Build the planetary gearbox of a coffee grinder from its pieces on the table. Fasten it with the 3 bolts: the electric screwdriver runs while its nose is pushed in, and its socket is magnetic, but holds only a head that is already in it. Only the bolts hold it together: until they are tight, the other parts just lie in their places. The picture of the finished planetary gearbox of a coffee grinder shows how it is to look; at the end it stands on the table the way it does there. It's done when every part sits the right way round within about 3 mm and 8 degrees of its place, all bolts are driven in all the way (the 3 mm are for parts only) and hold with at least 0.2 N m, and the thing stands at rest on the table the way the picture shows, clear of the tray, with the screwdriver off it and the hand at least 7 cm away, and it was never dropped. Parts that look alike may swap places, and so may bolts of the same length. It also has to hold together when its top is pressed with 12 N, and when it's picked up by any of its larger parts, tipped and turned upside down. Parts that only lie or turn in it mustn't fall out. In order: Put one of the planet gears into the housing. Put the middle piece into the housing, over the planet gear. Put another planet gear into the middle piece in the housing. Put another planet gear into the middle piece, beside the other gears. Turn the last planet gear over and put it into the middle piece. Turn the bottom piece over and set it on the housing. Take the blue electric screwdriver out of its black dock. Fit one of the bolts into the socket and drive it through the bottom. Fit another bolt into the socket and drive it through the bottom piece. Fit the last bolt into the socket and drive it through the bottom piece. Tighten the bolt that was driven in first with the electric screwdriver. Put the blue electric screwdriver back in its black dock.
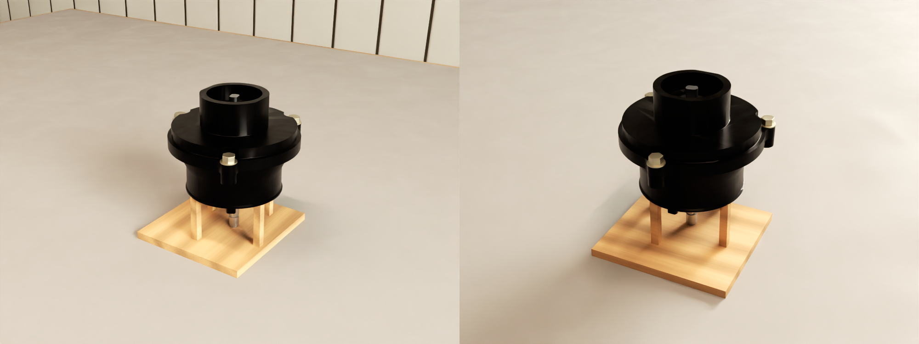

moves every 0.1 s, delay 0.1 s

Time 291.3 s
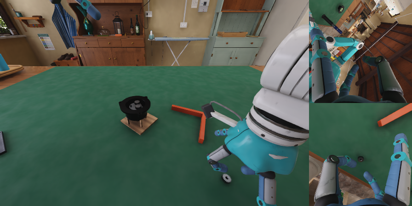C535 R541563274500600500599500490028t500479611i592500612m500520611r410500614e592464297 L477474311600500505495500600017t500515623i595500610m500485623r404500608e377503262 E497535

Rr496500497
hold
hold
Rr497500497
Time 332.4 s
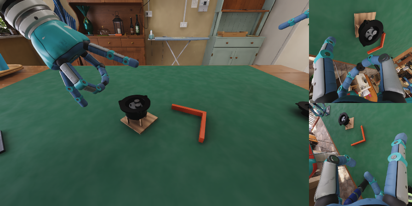C535 R593503321442581497581558504030t500478612i592500612m500521611r405500610e639463252 L470530302553585502495500600012t500513611i575500621m500488610r415500618e376479271 E497535

R544514504501500485500 L492532494499500517500t500491494
R543514504501500485500 L492530494500500516500
R542514505501500486500 L492529494500500516500
R543515505501500486500 L492530495499499517500m500513491
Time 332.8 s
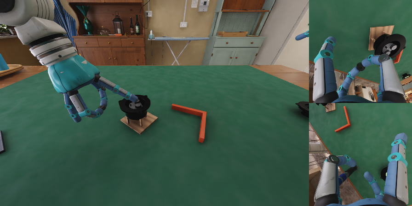C535 R613511322461592498592539505030t500478612i592500612m500521611r405500610e639463251 L466545300530595501495500600012t500514611i575500622m500488610r415500618e382481276 E497535

R544515505501500485500 L492530496499500516500
R544515504501500485500 L492528496499500514500
R543513502501500486500 L494526495500500511500
R540512501501500487500 L496521496500500506500
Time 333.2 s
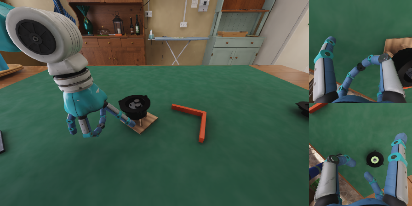C535 R633518325482598499598518505030t500478612i592500612m500521611r405500610e639465253 L461559298506600500494500600012t500513611i575500622m500488610r415500618e391486280 E497535

R534511501501500488500 L498515497500500503500
R523508501500500492500 L499509498
R513504501500500495500 L500503499
R506500501 L500500500
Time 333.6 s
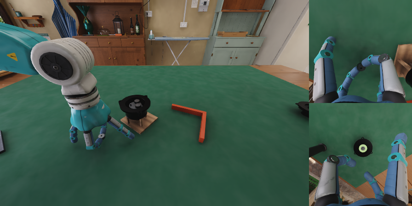C535 R648524325498600499600502505030t500478612i592500612m500521611r405500610e638466254 L460567297500600500494500600012t500513611i575500622m500488610r415500618e394490281 E497535

hold
hold
hold
hold
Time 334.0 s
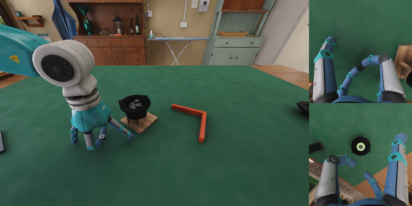C535 R649524326500600499600500505030t500478612i592500612m500521611r405500610e638467255 L460567297500600500494500600012t500513611i575500621m500488610r415500618e394490281 E497535

L500498499t500493495m500511493
L500499499t500495497m500509495
L500500499t500496497m500506496
L500501500t500497498m500505497
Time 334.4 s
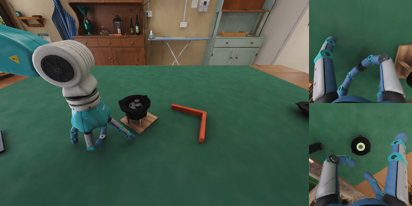C535 R649524326500600499600500505030t500478612i592500612m500521611r405500610e638467255 L460568297500600500494500600012t500513611i575500621m500488610r415500618e394490281 E497535

L500501500t500498498i501500500m500504498
L500501499i503500499m500503498r498500499
L500502499t500498499i505500498m500503499r497500498
L499503499t500498499i506500497m500502499r497500497
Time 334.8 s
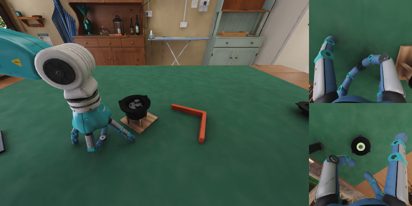C535 R649524326500600499600500505030t500478612i592500612m500521611r405500610e638467255 L460569297500600500494500600014t500514611i577500621m500487611r414500617e394491280 E497535

L499503499i507500496r496500497
L499503500i506500496r496500497
L500503500t500499499i505500497
L500502499i505500497r496500497
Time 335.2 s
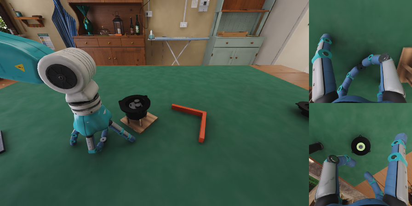C535 R649524326500600499600500505030t500478612i592500612m500521611r405500610e638467255 L460571297500600500494500600014t500514611i583500618m500487611r412500616e394492280 E497535

Lr497500497
L498500499i504500498
Lm500502499r498500498
Li502500498r497500498
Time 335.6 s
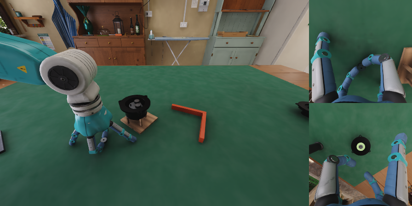C535 R649524326500600499600500505030t500478612i592500612m500521611r405500610e638467255 L460571297499600500494500600014t500515611i588500615m500487611r410500614e395492280 E497535

Lt500497499i502500499m500504498
Lt500494497i500500499m500509494r498500499
Lt500491494i496500503m500514490r501500501
Lt500491494i494500504m500514490r504500503
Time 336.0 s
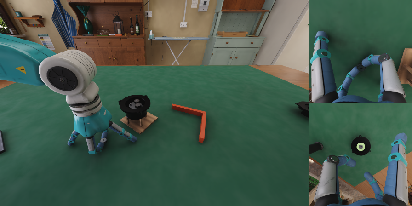C535 R649524326500600499600500505030t500478612i592500612m500521611r405500610e638467255 L460571297500600500494500600012t500514611i589500614m500488611r409500613e394493280 E497535

Lt500494496i497500502m500509494r503500502
Lt500502502i500500499m500497503r501500500
Lt500507504i501500499m500490506r499500499
Lt500508503m500489505r501500501
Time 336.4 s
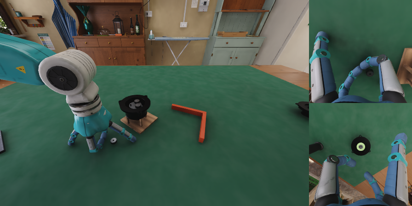C535 R649524326500600499600500505030t500478612i592500612m500521611r405500610e638467255 L460571297500600500494500600002t500510608i589500614m500494607r410500614e394493280 E497535

Lt500507502m500491503r501500501
Lt500506501m500492501r499500499
Li504500497r497500497
Li506500496m500496500r496500497
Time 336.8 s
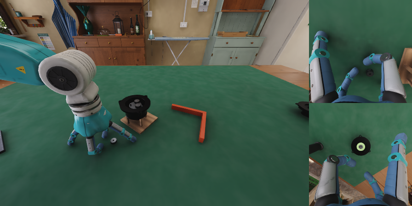C535 R649524326500600499600500505030t500478612i592500612m500521611r405500610e638467255 L460571297500600500494500600021t500518611i590500614m500483611r410500613e394493280 E497535

Li507500495r495500496
Li504500497
Lt500501500m500498500
L500495499
L500490499
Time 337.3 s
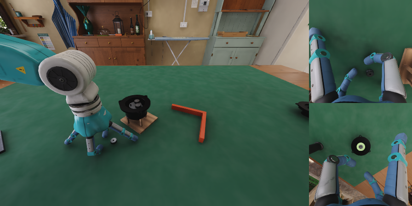C535 R649524326500600499600500505030t500478612i592500612m500521611r405500610e638467255 L460571297500600500494500600026t500520611i596500609m500480611r404500609e394493280 E497535

L500482500
L500476501
L501477501
L501483500
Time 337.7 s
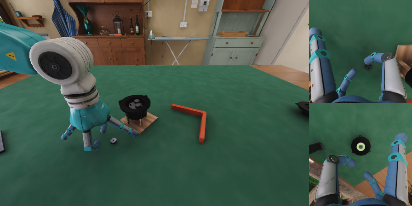C535 R649524326500600499600500505030t500478612i592500612m500521611r405500610e638467255 L460565297500600500494500600028t500520611i596500609m500479611r404500609e393489281 E497535

L501491499r499500499
L500496499
hold
hold
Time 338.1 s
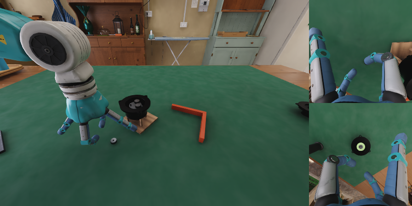C535 R649524326500600499600500505030t500478612i592500612m500521611r405500610e638467255 L460561297500600500494500600028t500520611i596500609m500479611r405500609e393487281 E497535

hold
Lt500503503m500498503
Lt500515510m500486510
Lt500533514m500467514
Lt500541510m500455510
Lt500536502
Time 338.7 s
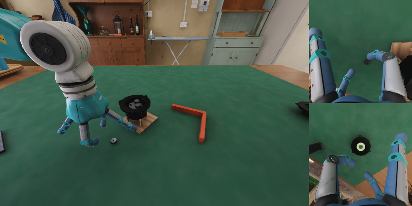C535 R649524326500600499600500505030t500478612i592500612m500521611r405500610e638467255 L460561298500600500494500600055t500535621i596500609m500466621r405500609e393487281 E497535

Lt500523498m500477498
hold
Lt500504499
Lm500498499
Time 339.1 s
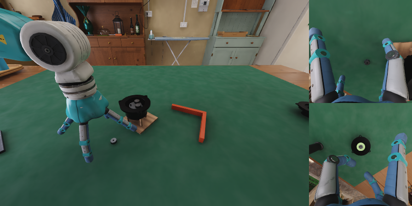C535 R649524326500600499600500505030t500478612i592500612m500521611r405500610e638467255 L460561297500600500494500600126t500572624i596500609m500429624r405500609e393487281 E497535

hold
Lt500497500m500502500r499500499
Lt500496501m500505502
Lt500491503i498500502m500514504r501500501
L500497499t500486503i495500504m500522504r504500503
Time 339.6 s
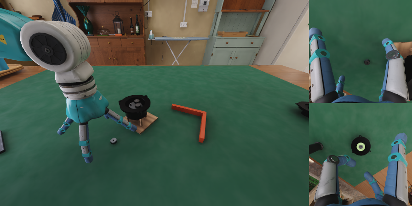C535 R649524326500600499600500505030t500478612i592500612m500521611r405500610e638467255 L460561297500600500494500600125t500569624i596500609m500431624r405500610e393487281 E497535

L500497499500501500500t500485503i493500506m500522504r507500505
L499497499t500489501m500517501r506500505
L499497499500501500500t500493500i495500504m500511500r505500504
Lt500495499i494500504m500507498r506500504
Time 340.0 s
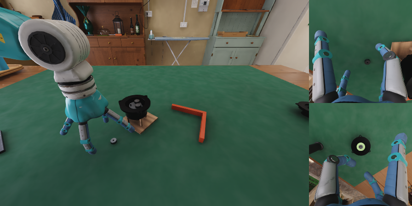C535 R649524326500600499600500505030t500478612i592500612m500521611r405500610e638467255 L460560297500600500495500600086t500553627i590500614m500454628r411500614e392486281 E497535

L500497499500501500500t500494498i495500504m500506497
L500497500t500492497m500507496r503500502
L500497500500501500500t500476493i496500502m500523490r504500502
L500496500500502500500i497500502m500520492r504500502
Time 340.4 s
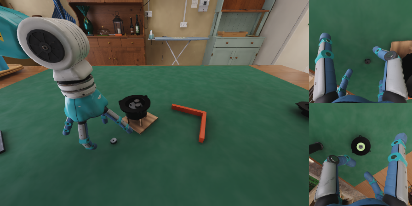C535 R649524326500600499600500505030t500478612i592500612m500521611r405500610e638467255 L460560297500600500497500600068t500545625i585500618m500463625r416500618e392486281 E497535

L500496499500502500500t500480495m500519493
L500496499500502500500t500487497i497500502m500512497r504500502
L501497499500502500500t500489498i499500500m500511497
Lt500490498i501500499m500510497r503500501
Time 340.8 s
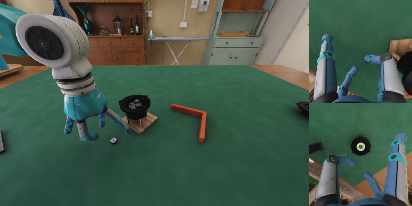C535 R649524326500600499600500505030t500478612i592500612m500521611r405500610e638467255 L460559297500600500500500600021t500520619i581500620m500485617r421500621e392485281 E497535

Lt500492498i501500499m500509497
Lt500493498i498500501m500507498r502500501
Lt500494499m500506499
Lt500508506i511500493m500486509r485500491
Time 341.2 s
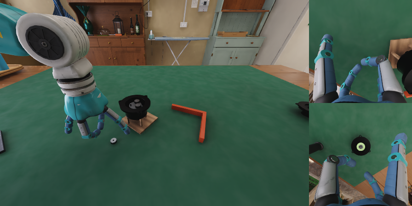C535 R649524326500600499600500505030t500478612i592500612m500521611r405500610e638467255 L460559297500600500500500600001t500510616i581500620m500495614r424500622e392485281 E497535

Li513500491
Lr486500491
Li508500494r490500492
Li505500496r493500494
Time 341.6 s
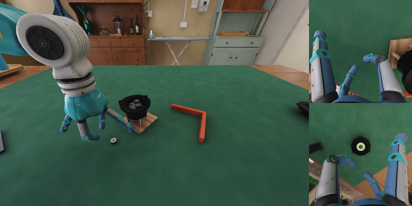C535 R649524326500600499600500505030t500478612i592500612m500521611r405500610e638467255 L460559297500600500500500600023t500518622i592500612m500482623r410500613e392485281 E497535

hold
hold
Lt500501500
hold
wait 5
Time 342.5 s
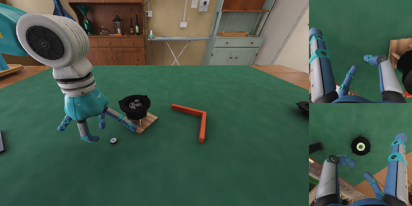C535 R649524326500600499600500505030t500478612i592500612m500521611r405500610e638467255 L460559297500600500500500600025t500520623i596500609m500481623r404500608e392485281 E497535

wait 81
L504498500500499500500
L508499500500497500500
L512499500501496500500
L513499500501496500500e512500505
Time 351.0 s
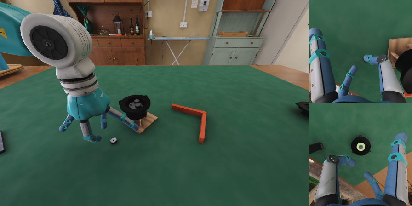C535 R649524326500600499600500505030t500478612i592500612m500521611r405500610e638467255 L462559297500600499498501600025t500520623i596500609m500481623r404500608e394486282 E497535

L512498500500496500500
L510498499500497500500
L505498499500498500500
hold
